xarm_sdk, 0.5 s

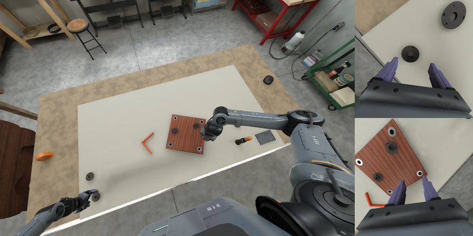R 319 -247 229, 0 0 -100, -77 -64 -1, 44. L 183 607 75, 0 0 -100, 77 -64 0, 80. Base. Camera 213 -16 1023, 34 -11 -93, -30 -95 0
right.set_servo_cartesian([318.6, -247.5, 229.2, -179.7, 0.1, -50.0])
right.set_gripper_position(397)
left.set_servo_cartesian([183.4, 607.1, 75.4, -179.9, -0.1, 50.0])
left.set_gripper_position(723)
base.move(0.0, 0.0, 0.0)

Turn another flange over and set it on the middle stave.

right.set_servo_cartesian([319.9, -249.0, 229.8, -179.7, 0.0, -50.1])
left.set_servo_cartesian([184.8, 605.4, 74.9, -180.0, -0.2, 50.0])
base.move(-6.8, 15.5, 0.0)
